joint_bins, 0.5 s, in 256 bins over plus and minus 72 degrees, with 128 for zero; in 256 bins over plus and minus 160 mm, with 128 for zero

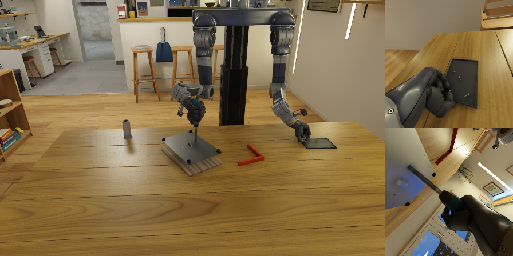R joints 25 2 7 100 -112 60 17, 542 -295 204, 97 -23 -11, 20 96 -19, 0, tips 35 64 103, 20 38 68, 5 36 68, -9 33 64, -22 30 62. L joints 9 7 -25 81 -37 -101 146, 409 285 1, 36 21 -91, 57 -82 3, 2, tips 17 -35 106, 18 -59 108, 6 -43 74, -10 -41 66, -21 -39 59. Torso joints 620. Base. Camera 1568 -333 677, -90 3 -44, 4 100 -2

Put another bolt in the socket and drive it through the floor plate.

128 128 128 128 128 128 128 0 128 128 128 128 128 128 128 128 128 128 128 128 128 128 128 128 129 128 126 129 129 128 0 128 127 128 128 131 128 128 128 128 128 128 128 128 128 128 128 128 128 128
